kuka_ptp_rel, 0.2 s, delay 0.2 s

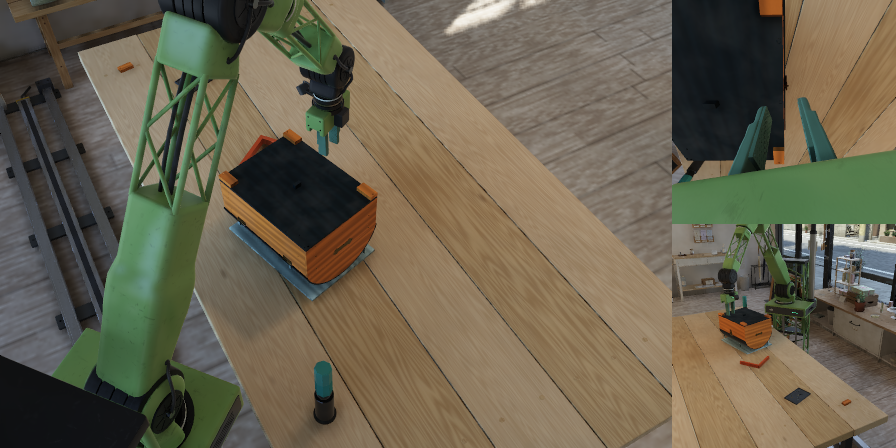R joints 7 30 113 1 37 -87, 749 -80 235, 0 0 -100, 99 -16 0, 35. Torso joints 617. Base. Camera -312 -539 1368, 59 24 -77, 38 -93 -1

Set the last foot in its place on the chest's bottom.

SET_base({forward 28.2, left 33.5, turn_left 1.69})
